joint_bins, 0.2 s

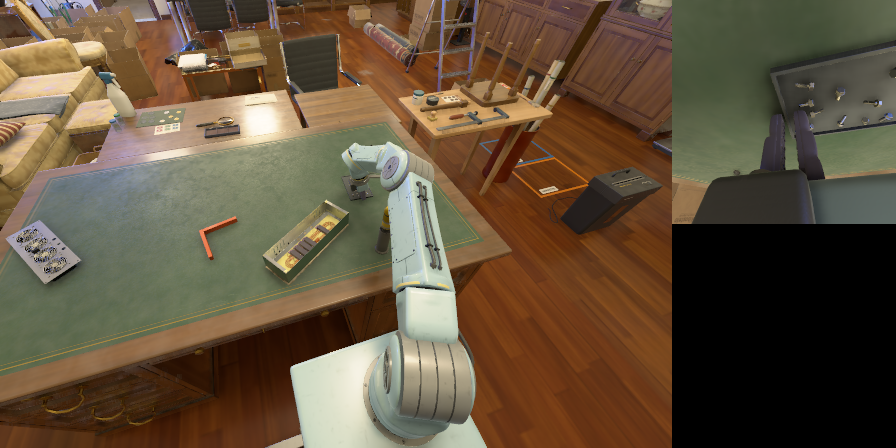R joints 24 77 32 54 -71 70 -93, 725 -178 777, -1 -21 -98, 100 -6 0, 10. Torso joints 544. Base. Camera 14 161 1528, 62 -20 -76, -30 -95 0

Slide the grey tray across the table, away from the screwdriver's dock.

127 130 128 124 128 129 126 37 128 128 128 128
